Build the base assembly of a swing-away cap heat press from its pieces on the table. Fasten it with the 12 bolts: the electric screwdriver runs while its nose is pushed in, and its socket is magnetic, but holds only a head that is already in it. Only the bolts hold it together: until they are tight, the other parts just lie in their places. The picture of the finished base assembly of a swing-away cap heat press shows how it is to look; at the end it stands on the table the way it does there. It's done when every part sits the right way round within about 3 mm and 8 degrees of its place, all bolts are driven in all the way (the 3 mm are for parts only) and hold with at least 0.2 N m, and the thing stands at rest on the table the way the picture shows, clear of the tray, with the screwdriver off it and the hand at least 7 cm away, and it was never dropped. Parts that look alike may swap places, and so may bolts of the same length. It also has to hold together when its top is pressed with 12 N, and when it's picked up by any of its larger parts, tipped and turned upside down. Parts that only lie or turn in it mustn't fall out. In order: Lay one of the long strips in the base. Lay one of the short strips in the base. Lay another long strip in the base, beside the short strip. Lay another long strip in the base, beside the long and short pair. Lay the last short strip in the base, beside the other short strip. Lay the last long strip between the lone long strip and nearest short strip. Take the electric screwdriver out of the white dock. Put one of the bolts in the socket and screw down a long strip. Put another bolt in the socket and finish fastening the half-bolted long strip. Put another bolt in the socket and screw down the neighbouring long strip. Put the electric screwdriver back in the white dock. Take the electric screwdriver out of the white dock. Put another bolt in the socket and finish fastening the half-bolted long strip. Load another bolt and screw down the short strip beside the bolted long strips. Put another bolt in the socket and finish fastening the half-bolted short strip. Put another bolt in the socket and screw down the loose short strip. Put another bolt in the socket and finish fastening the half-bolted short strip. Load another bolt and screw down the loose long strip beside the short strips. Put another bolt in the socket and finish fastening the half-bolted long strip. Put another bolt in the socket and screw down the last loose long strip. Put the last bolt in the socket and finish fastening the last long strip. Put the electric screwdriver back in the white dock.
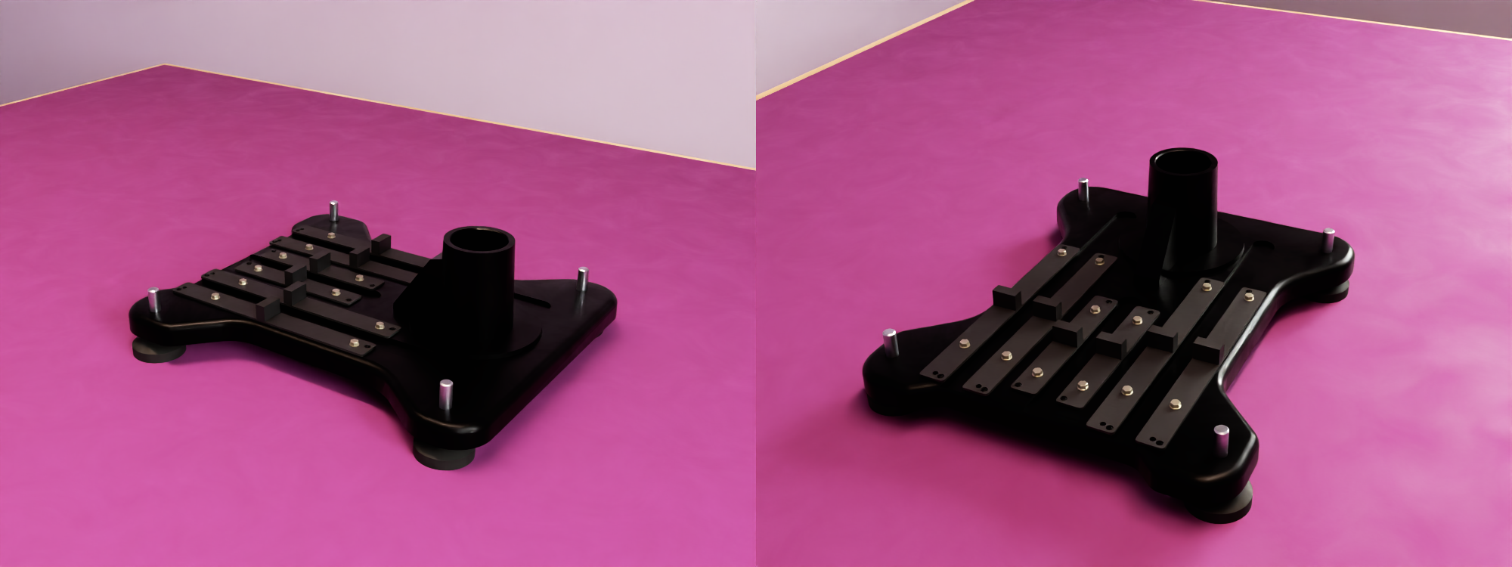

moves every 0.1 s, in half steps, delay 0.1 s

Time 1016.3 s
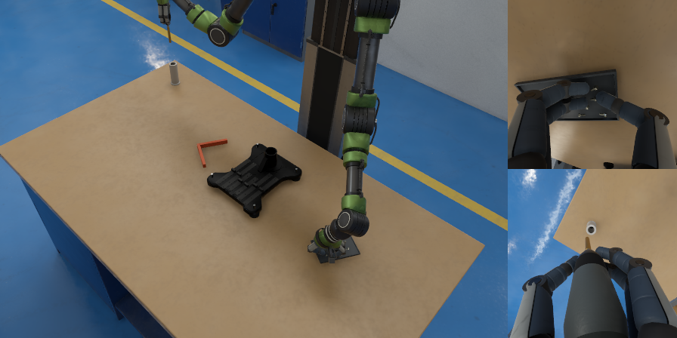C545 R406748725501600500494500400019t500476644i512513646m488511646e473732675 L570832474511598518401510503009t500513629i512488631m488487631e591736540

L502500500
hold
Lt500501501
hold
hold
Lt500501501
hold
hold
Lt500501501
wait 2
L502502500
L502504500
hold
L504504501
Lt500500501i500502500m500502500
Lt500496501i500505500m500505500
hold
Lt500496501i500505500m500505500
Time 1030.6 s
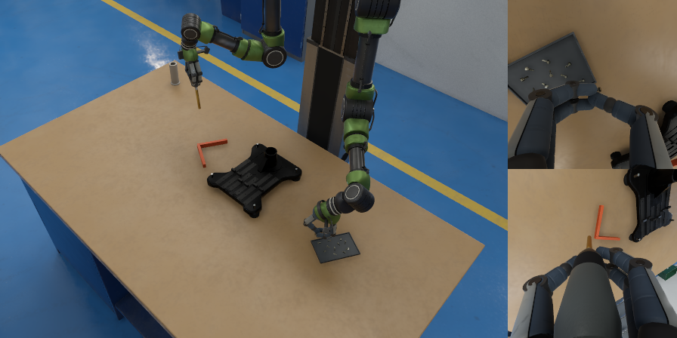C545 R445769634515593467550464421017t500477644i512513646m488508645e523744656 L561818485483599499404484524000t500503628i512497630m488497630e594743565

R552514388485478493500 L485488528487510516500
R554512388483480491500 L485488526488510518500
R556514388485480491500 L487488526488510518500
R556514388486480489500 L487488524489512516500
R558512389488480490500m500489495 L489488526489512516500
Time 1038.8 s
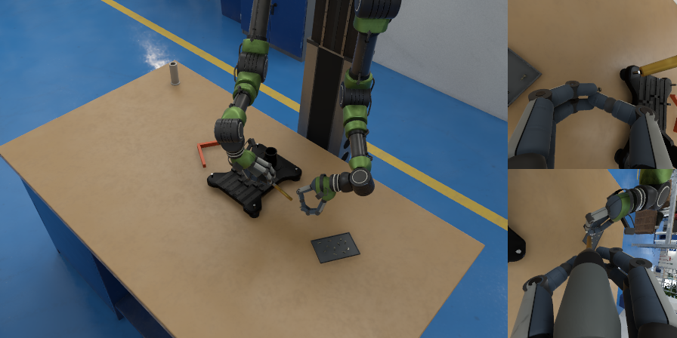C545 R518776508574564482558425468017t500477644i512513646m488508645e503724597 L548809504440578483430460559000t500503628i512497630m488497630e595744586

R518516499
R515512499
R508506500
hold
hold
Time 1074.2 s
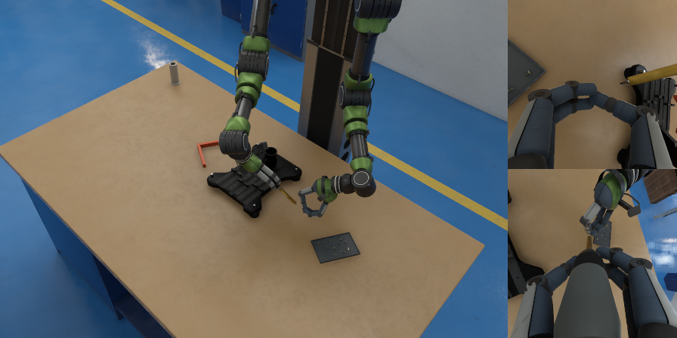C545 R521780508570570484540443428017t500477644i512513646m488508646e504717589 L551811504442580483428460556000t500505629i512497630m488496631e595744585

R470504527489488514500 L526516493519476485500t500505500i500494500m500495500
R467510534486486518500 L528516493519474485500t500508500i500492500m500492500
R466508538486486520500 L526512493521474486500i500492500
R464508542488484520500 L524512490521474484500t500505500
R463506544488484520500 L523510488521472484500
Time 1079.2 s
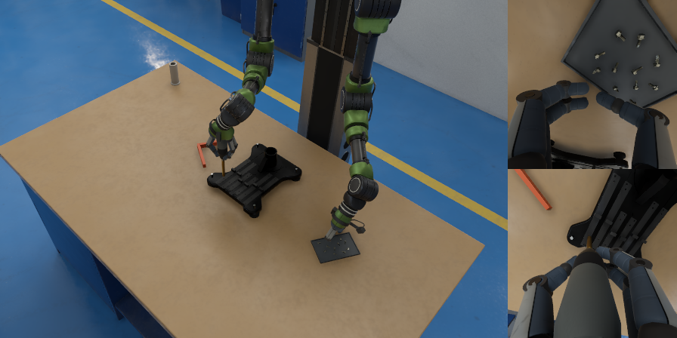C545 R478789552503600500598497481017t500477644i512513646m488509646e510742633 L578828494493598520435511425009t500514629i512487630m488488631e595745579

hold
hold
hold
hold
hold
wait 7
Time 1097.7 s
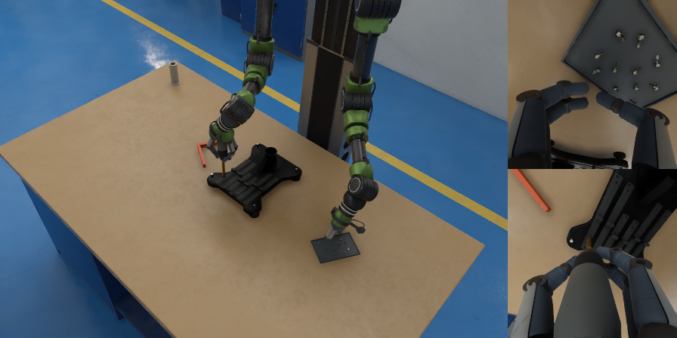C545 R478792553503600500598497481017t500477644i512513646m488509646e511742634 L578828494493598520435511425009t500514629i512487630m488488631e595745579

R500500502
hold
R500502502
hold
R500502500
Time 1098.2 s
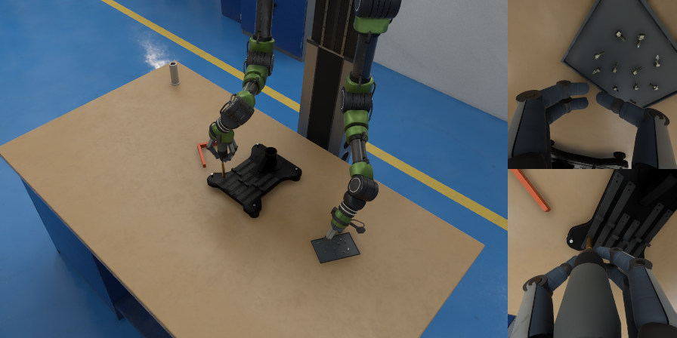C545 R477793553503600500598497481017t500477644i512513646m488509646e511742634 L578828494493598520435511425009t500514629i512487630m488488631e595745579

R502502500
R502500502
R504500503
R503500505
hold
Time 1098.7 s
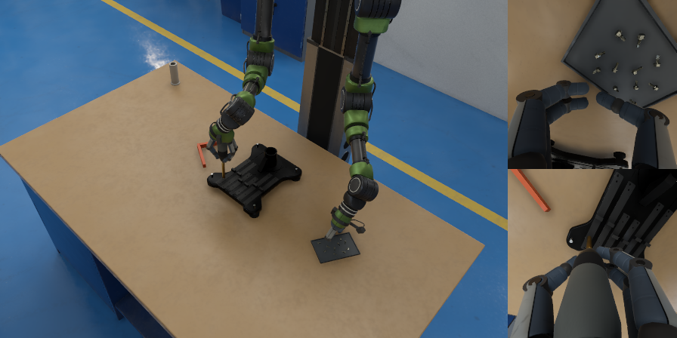C545 R478793553503600501598497481017t500477644i512513646m488508646e510742634 L578828494493598520435511425009t500514629i512487630m488488631e595745578

R501500506
R499498506
R497500504
hold
R498498502
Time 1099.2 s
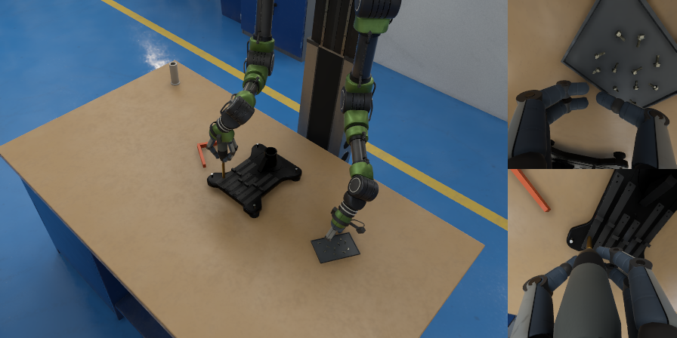C545 R477793553503600500598497481017t500477644i512513646m488508646e511742635 L578828494493598520435511425009t500514629i512487630m488488631e595745579

R498498500
R500500500
hold
R502498502
hold
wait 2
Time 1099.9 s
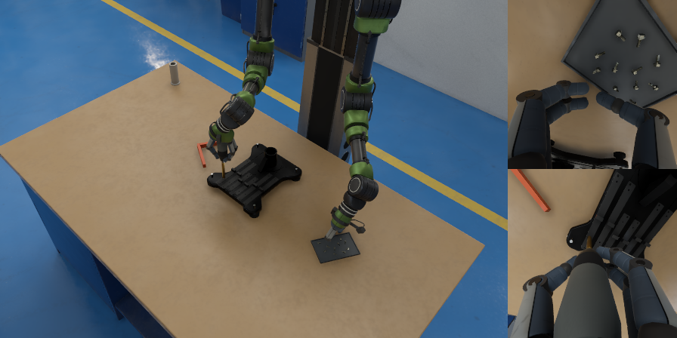C545 R477793553503600500598497481017t500477644i512513646m488508646e511742634 L578828494493598520435511425009t500514629i512487630m488488631e595745579

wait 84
R502502502
R502508502
R502512502
R500512502
R499510504
R499512504
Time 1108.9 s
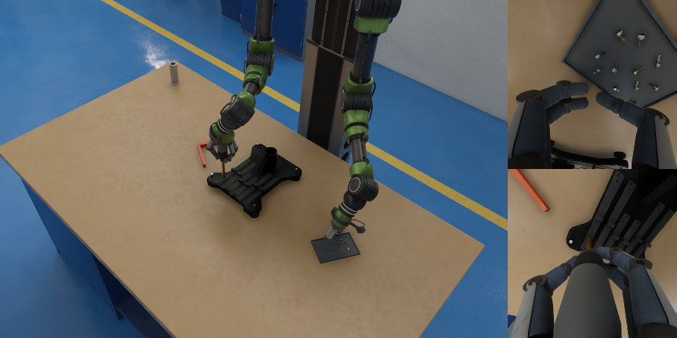C545 R478794553503600500598497481017t500477644i512513646m488508646e511742634 L578828494493598520435511425009t500514629i512487630m488488631e595745579

hold
R501512504
R501514504
hold
hold
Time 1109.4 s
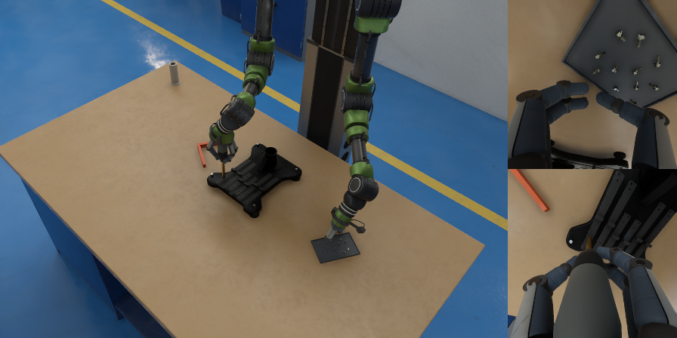C545 R478794553503600500598497481017t500477644i512513646m488508646e510742634 L578828494493598520435511425009t500514629i512487630m488488631e595745578

R499514504
hold
hold
R501514504
hold
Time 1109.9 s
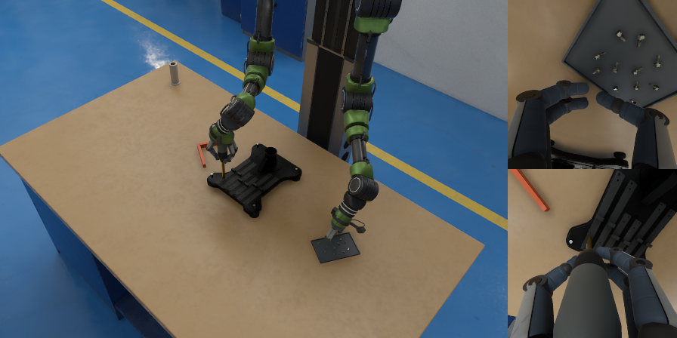C545 R477795553503600500598497481017t500477644i512513646m488508646e510742634 L578828494493598520435511425009t500514629i512487630m488488631e595745578

R501514504
hold
R501516504
hold
Ri500481492m500485492
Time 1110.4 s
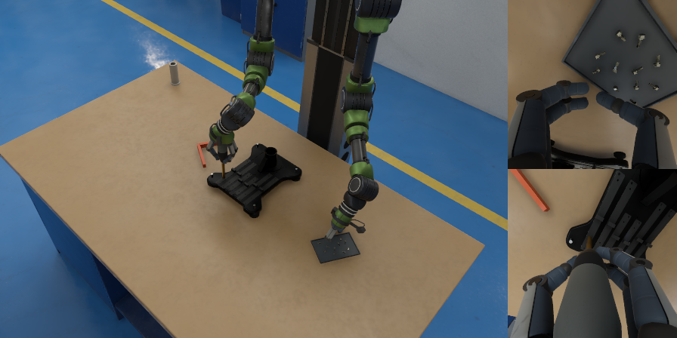C545 R477795553503600500598497481017t500477644i512513646m488508646e510742634 L578828494493598520435511425009t500514629i512487630m488488631e595745578

R499514504
hold
hold
R501514506i500480491
hold
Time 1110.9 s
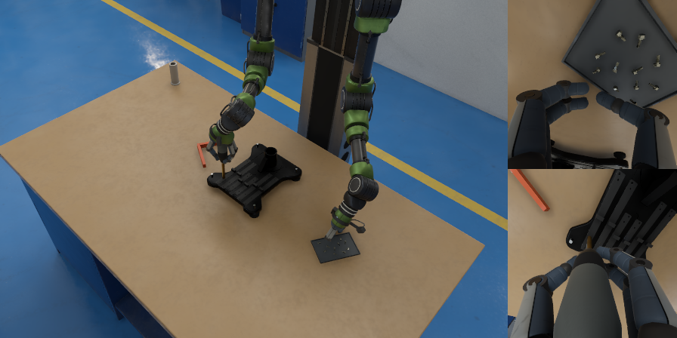C545 R477795553503600501598497481017t500477644i512514646m488508645e510742634 L578828494493598520435511425009t500514629i512487630m488488631e595745578

hold
R501516504
hold
hold
hold
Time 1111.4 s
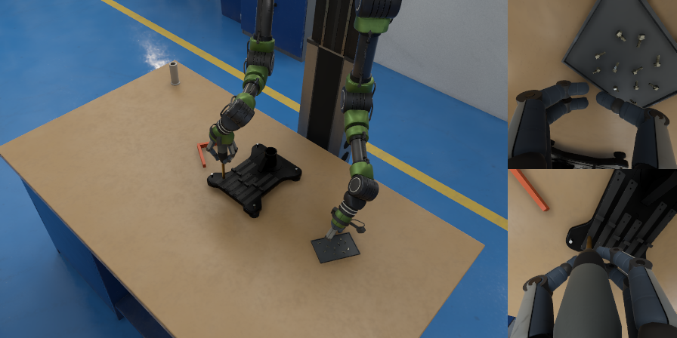C545 R477795553503600500598497481017t500477644i512514646m488508645e510742634 L578828494493598520435511425009t500514629i512487630m488488631e595745578

hold
hold
hold
hold
hold
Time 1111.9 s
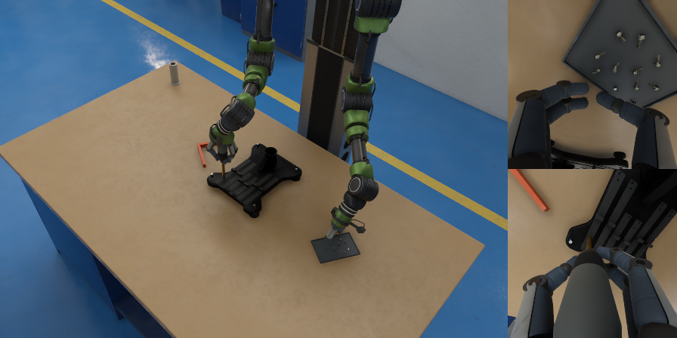C545 R477795553503600500598497481017t500477644i512514646m488508645e510742634 L578828494493598520435511425009t500514629i512487630m488488631e595745578

hold
hold
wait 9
R501510504
R501506504
R501500504
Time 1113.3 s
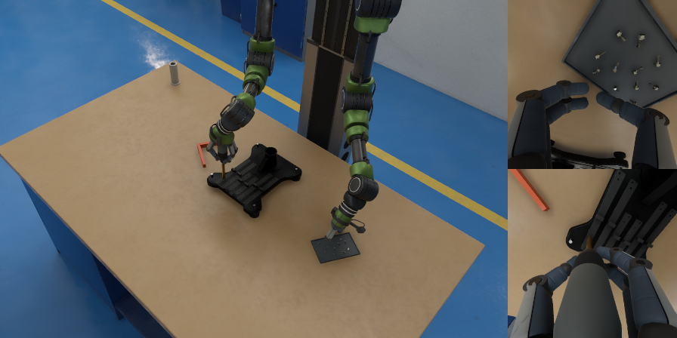C545 R477795553503600500598497481017t500477644i512514646m488508645e510742634 L578828494493598520435511425009t500514629i512487630m488488631e595745578

R501494504
R501486504
R501480504
R500470500
R499460494
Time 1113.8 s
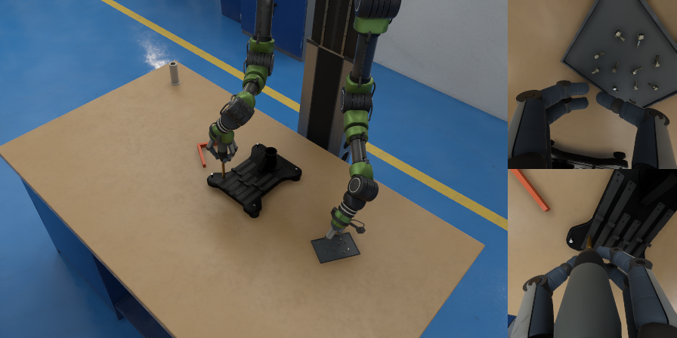C545 R477793553503600500598497481017t500477644i512514646m488508645e511742634 L578828494493598520435511425009t500514629i512487630m488488631e595745579

R498462491
R496470491
hold
hold
R500496502
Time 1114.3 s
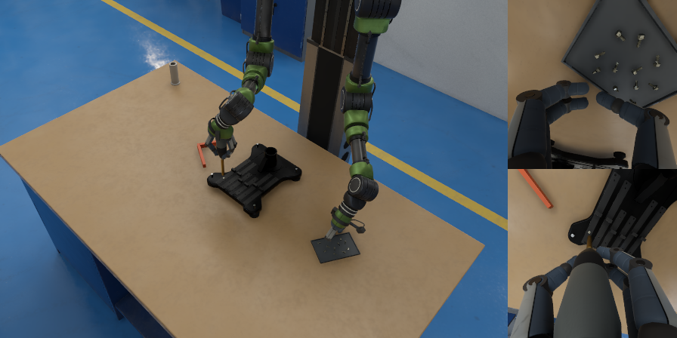C545 R477787551503600500598497481017t500477644i512514646m488508645e510742632 L578828494493598520435511425009t500514629i512487630m488488631e595745579

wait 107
Ri500479490
hold
hold
hold
hold
hold
hold
hold
hold
hold
hold
hold
hold
hold
hold
hold
hold
hold
hold
hold
hold
hold
hold
hold
hold
hold
hold
hold
hold
Rm500486493
hold
hold
hold
hold
hold
hold
hold
hold
hold
hold
hold
hold
hold
hold
hold
hold
hold
hold
hold
hold
hold
hold
hold
hold
hold
hold
hold
hold
hold
hold
hold
hold
hold
hold
hold
hold
hold
hold
hold
hold
hold
hold
hold
hold
hold
hold
hold
hold
hold
hold
hold
hold
hold
hold
hold
hold
hold
Rm500486492
hold
hold
hold
hold
hold
hold
hold
hold
hold
hold
hold
hold
hold
hold
hold
hold
hold
hold
hold
hold
hold
hold
hold
hold
hold
hold
hold
hold
hold
Ri500478490
hold
hold
hold
hold
hold
hold
hold
hold
hold
hold
hold
hold
hold
hold
hold
hold
hold
hold
hold
hold
hold
hold
hold
hold
hold
hold
hold
hold
hold
Ri500478489
hold
hold
hold
Rm500486493
hold
hold
hold
hold
hold
hold
hold
hold
hold
hold
hold
hold
hold
hold
hold
hold
hold
hold
hold
hold
hold
hold
hold
hold
hold
hold
L502498500
L504500499
L509500496
L511500494
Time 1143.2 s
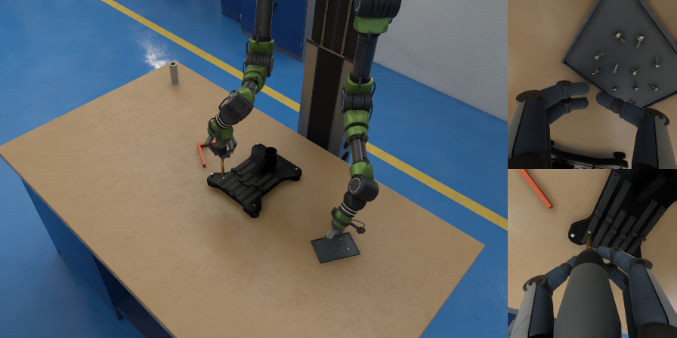C545 R477787551503600500598497481017t500477644i512514646m488508645e510742632 L579828494493598520435511425009t500514629i512487630m488488631e595745578

L511500494
L511502494
L511502494
L511504494
L509504494
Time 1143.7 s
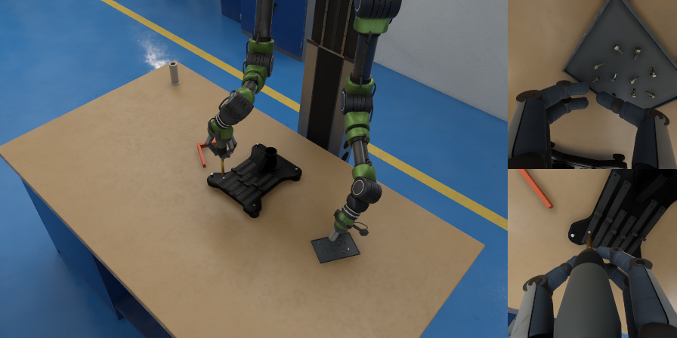C545 R477787551503600500598497481017t500477644i512514646m488508645e510742632 L581829492493598520435511425009t500514629i512487630m488488631e595745576

L507506495
L504506499
L504508501
L502506500
L502506502
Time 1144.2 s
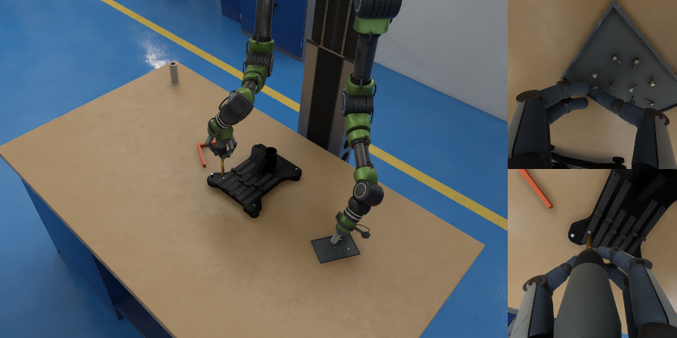C545 R477787551503600500598497481017t500477644i512514646m488508645e510742632 L582831491493598520435511425009t500514629i512487630m488488631e595744574

L500504502
L500504502
L500498502t500500501
hold
hold
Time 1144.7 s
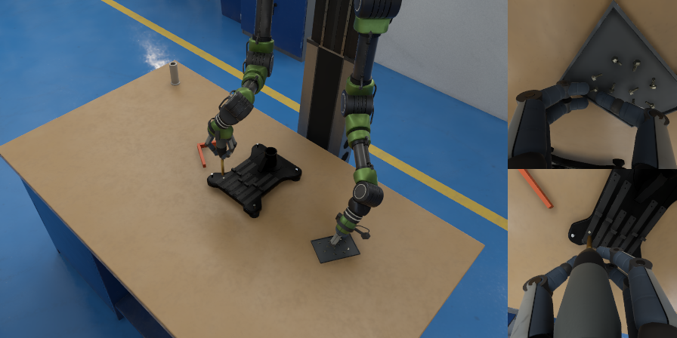C545 R477787551503600500598497481017t500477644i512514646m488508645e510742632 L582832491493598520435511425008t500513629i512487630m488488631e595744574

Lt500501501
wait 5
Lt500502501
hold
L500500502
L499504504498498500500
hold
hold
hold
Lt500498501i500503500m500503500
Lt500496501i500504500m500505500
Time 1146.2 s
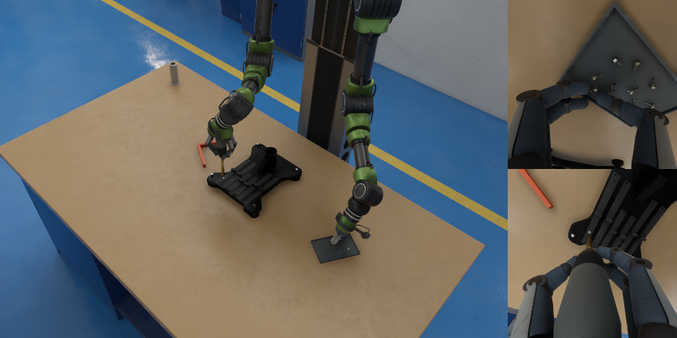C545 R477787551503600500598497481017t500477644i512514646m488508645e510742632 L582832491493598519436510424008t500513629i512487630m488488631e595744575

L501502504i500504501
Lt500496501i500505501m500505500
Lt500496501i500505500m500504500
Lt500499499i500501499m500501499
Lt500494496i500505497m500505497
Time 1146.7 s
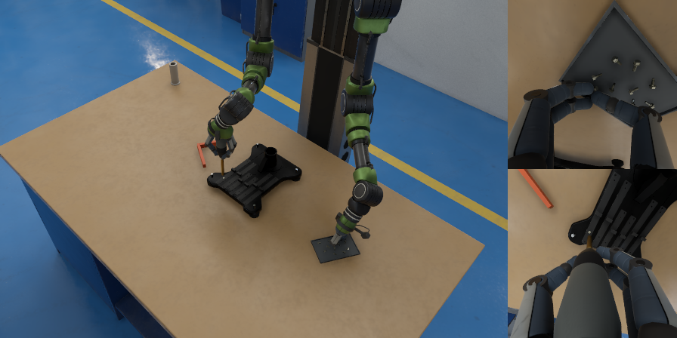C545 R477787551503600500598497481017t500477644i512514646m488508645e510742632 L582832491493598519436510424000t500507629i512494631m488494631e595744575

Lt500490492i500508495m500509495
L500498502t500488492i500510495m500510495
L500496502
Rt500522492 L500494502t500492495
Lt500491494m500507496
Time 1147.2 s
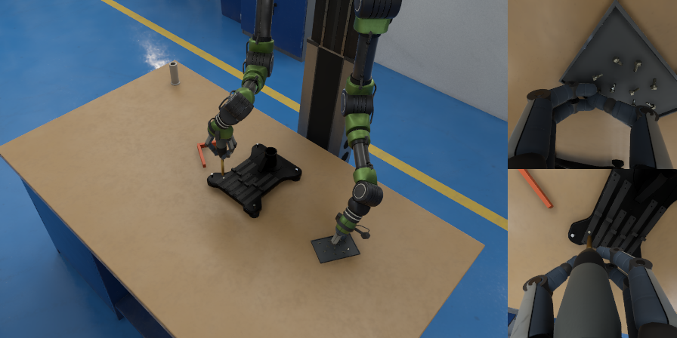C545 R477787551503600500598497481017t500477644i512514646m488508645e510742632 L582832491493598519436510424000t500503626i512497629m488498629e595744575

L500494502
L500492502t500492495i500507496
L500490502
L502486502i500506497m500506497
L502484502t500493496
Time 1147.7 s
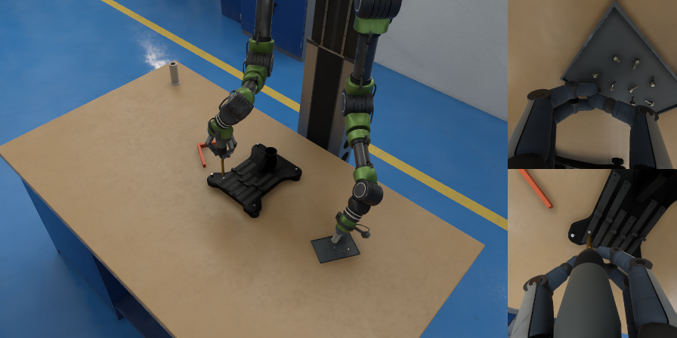C545 R477787551503600500598497481017t500477644i512514646m488508645e510742632 L582831491493598519435510424000t500503627i512497629m488498629e595745575

L502482502
L502482502t500494496i500505497m500505497
L500486502t500495498i500504498m500504498
hold
Lt500496498
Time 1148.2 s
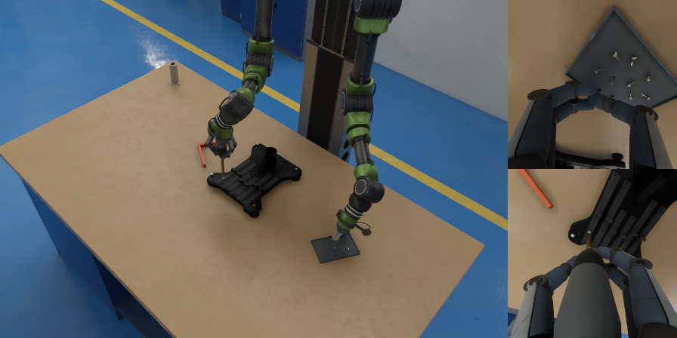C545 R477787551503600500598497481017t500477644i512514646m488508645e510742632 L582827491493598519436510424000t500502627i512497630m488497630e595745576

Lt500498499i500503499m500502499
Lt500499499i500502499
hold
hold
Li500502498m500503498
Lt500497498i500503498
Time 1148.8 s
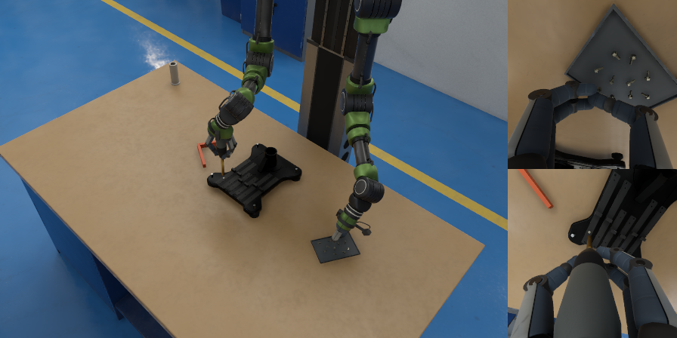C545 R477787551503600500598497481017t500477644i512514646m488508645e510742632 L582827491493598519436510424000t500503628i512497630m488497630e595745576

hold
Lm500504498
hold
hold
Lm500503498
hold
hold
hold
hold
hold
hold
hold
hold
hold
hold
hold
hold
hold
hold
Rt500522491
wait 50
R500492502m500487493 L502492502
R500478502 L502474502
R502464502 L499458504500502500500
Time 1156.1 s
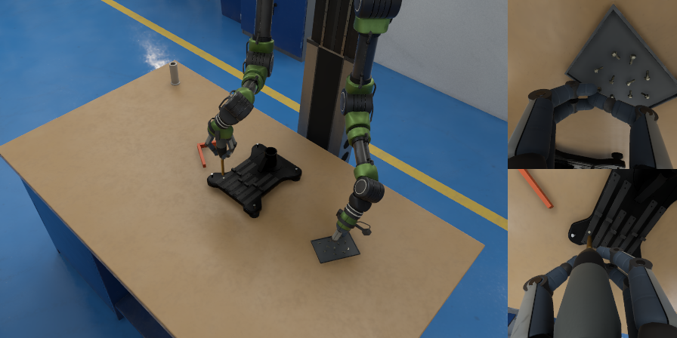C545 R477787551503600500598497481017t500477644i512514646m488508645e510742632 L582827491493598519436510424000t500503628i512497630m488497630e595745576

R504458499498496498500 L493450505500506502500
R509462496499492496500 L486450510500512502500
R514470490495488495500 L479452516499518506500
R521480486493484493500 L474452521499522508500
R526486481492482490500 L469454523498526510500
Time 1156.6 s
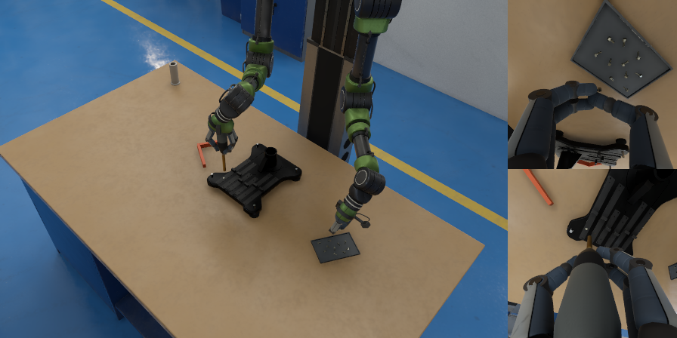C545 R478779549506600499599494486017t500477644i512514646m488508645e510741631 L580817493493598519430508430000t500503628i512497630m488497630e595745579

R528490479492478490500 L467456524496530509500
R531492475492478488500 L464458528496532511500
R533494476490476488500 L466462528496534511500
R533494474490476488500 L466464528494534511500
R533492476490476490500 L467468526493534513500
